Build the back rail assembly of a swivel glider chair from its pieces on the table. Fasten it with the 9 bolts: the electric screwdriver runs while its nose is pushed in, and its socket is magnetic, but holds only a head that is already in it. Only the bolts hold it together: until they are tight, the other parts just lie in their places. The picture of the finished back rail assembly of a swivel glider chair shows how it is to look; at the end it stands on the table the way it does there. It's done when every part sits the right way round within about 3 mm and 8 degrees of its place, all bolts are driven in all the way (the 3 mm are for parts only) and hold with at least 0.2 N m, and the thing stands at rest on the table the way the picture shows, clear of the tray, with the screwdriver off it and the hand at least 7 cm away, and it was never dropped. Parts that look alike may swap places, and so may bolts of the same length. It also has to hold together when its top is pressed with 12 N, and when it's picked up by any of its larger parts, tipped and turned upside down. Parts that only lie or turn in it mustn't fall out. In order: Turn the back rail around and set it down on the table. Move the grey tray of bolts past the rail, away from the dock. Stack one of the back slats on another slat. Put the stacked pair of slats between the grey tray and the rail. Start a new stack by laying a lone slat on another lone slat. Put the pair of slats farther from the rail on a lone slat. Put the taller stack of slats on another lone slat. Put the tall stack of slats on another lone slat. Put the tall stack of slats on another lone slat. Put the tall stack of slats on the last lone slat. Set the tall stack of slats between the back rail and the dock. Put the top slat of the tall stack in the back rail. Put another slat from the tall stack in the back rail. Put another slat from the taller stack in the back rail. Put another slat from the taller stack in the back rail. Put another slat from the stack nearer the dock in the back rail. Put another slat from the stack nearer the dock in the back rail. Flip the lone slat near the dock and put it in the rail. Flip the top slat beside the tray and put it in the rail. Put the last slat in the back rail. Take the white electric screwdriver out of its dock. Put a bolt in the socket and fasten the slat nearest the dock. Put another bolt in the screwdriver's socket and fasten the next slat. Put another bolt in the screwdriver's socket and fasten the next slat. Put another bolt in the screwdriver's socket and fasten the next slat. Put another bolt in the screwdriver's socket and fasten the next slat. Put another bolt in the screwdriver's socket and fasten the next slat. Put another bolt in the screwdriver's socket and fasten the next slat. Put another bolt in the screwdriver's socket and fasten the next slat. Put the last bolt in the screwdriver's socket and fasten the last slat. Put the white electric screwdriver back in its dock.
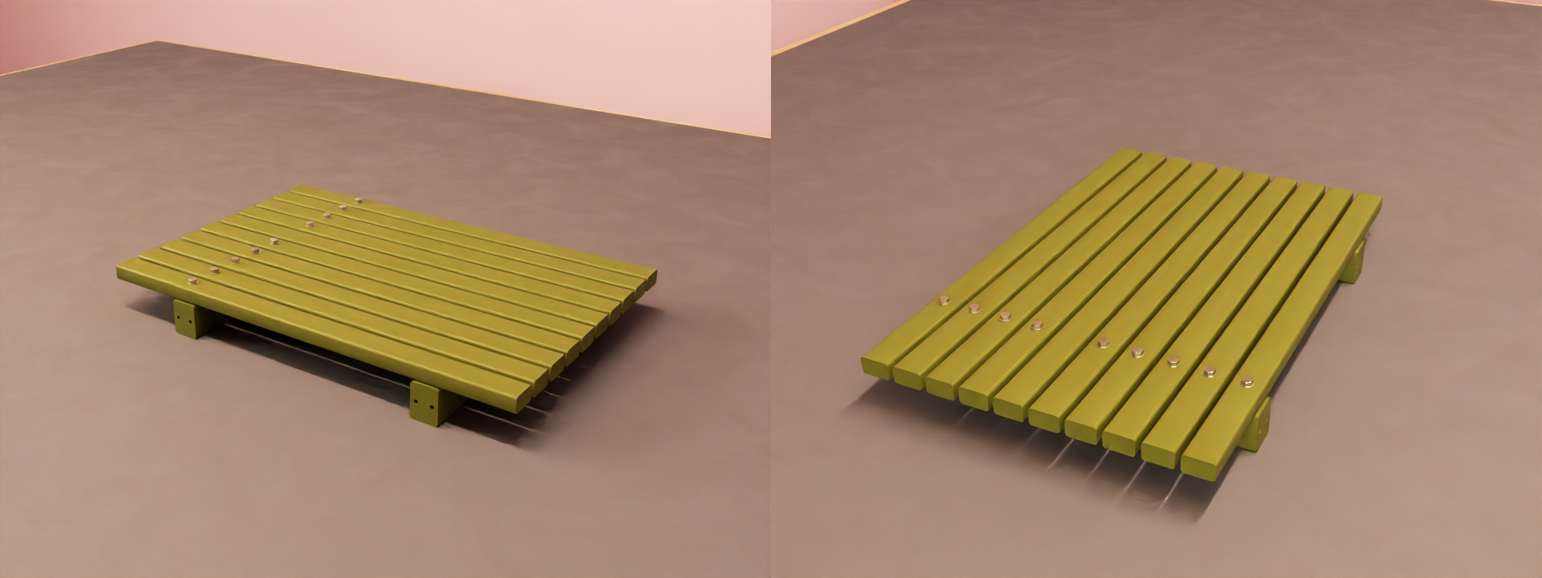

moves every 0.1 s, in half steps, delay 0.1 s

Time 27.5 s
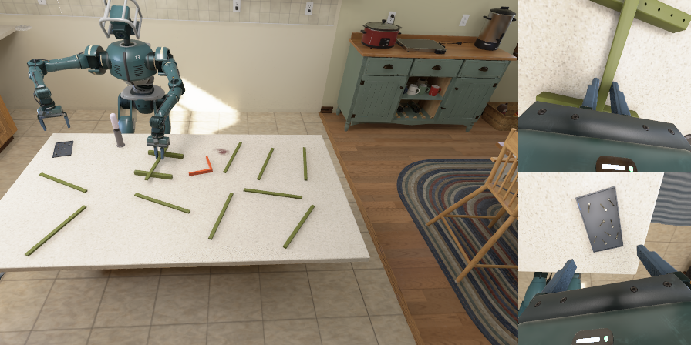C539 R224754641502600501405502468110e186693706 L373778612498599483400500508021e389707692

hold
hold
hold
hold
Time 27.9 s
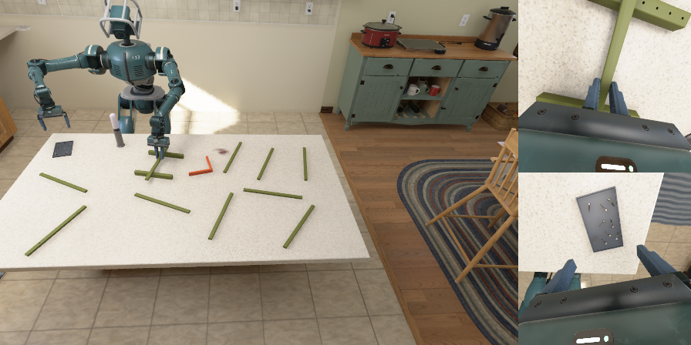C539 R224754641502600501405502468110e186693706 L373778612499599483400500510018e390707692

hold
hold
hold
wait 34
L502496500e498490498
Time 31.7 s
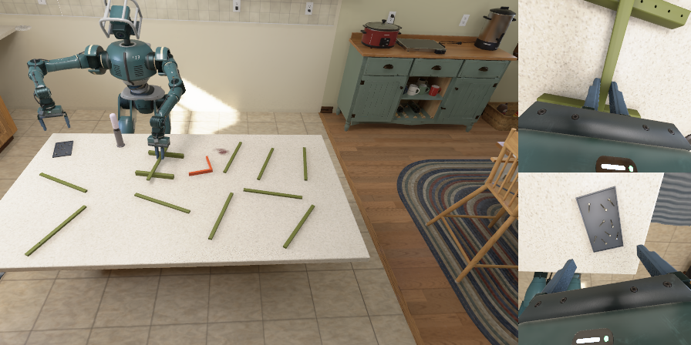C539 R224754641502600501405502468110e186693706 L374778612499599483400501510017e390707692

L502490500
L502470500
L500446500
L502434500498504500500
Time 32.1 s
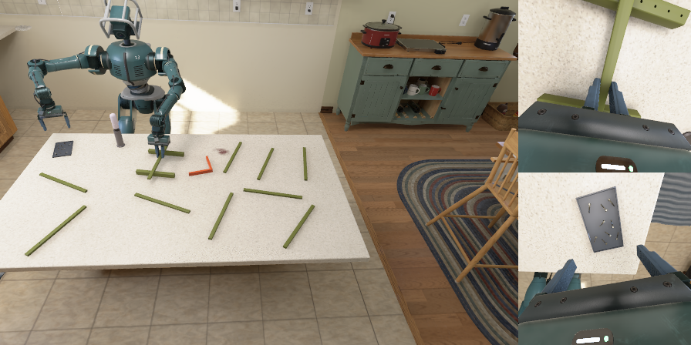C539 R224754641501600501405502468110e186694706 L374776613499599484400501508017e390705692

L502442502500512498500
L503460507503526496500
L506480511503540494500
L510494516503548492500
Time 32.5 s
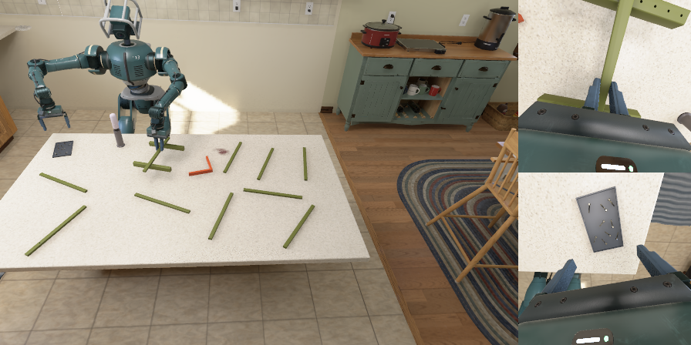C539 R224754641502600501405502468110e186694706 L375764614499599486403502523017e393699693

L509496518503552492500e513490506
Re500500500 L507498517503552492500
L507498517503550494500
L509500518505552495500e511498506
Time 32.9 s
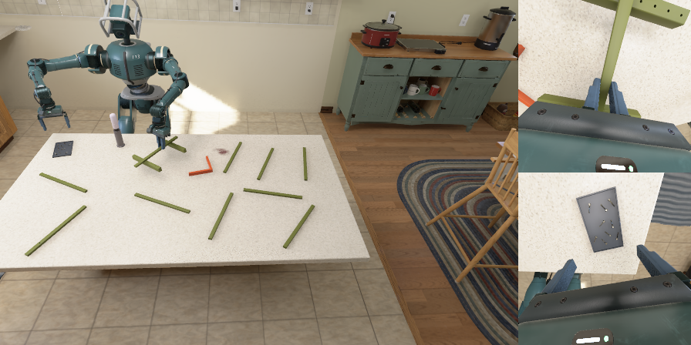C539 R224755641501600501405502468110e186693706 L378764618500599490420506559017e395698694

Re500498500 L510494514503550496500
L510500516503550496500e509496506
Re500506500 L509502518505552497500
L507496517505554497500e510494504
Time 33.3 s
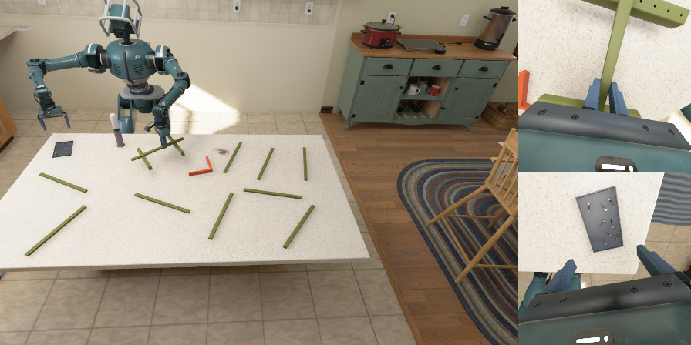C539 R224754641502600501405502468110e186693706 L380763621500600494450505586017e398698695

L509500518505552497500
L510494516504550501500
L511500518504552501500
L509498518504552501500
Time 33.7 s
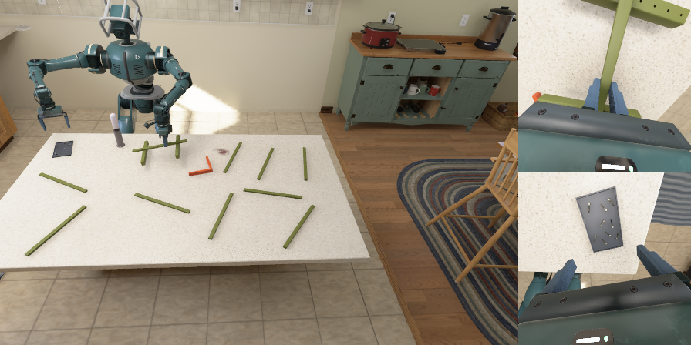C539 R224754641502600501405502468110e186693706 L383763625499600498489502599017e400697696

L509498520506552501500
L509500520506552501500
L507500517506552503500e508496503
L508498515505552505500
